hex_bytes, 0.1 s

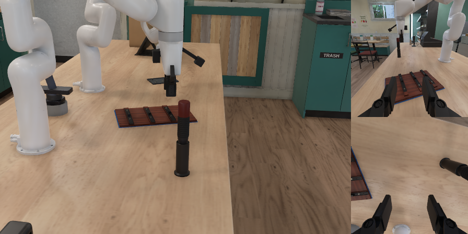R -10 367 1191, 0 100 0, 12 0 -99, 62. L -38 384 1760, -8 -1 -100, -100 0 8, 45. Camera 593, 1 37 93, 100 -2 0

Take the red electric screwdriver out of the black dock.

8538EC78B8068019624DE8008008008008008007FD
